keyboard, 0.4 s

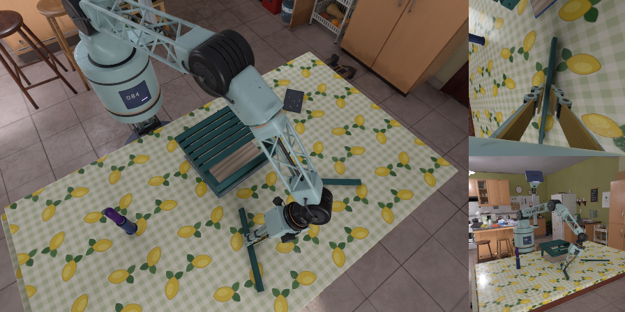R 70 1018 215, -51 85 -11, 83 52 17, 17. Base. Camera 1050, 0 87 50, 100 0 0

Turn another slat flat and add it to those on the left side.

> a2 i3 l13 z14
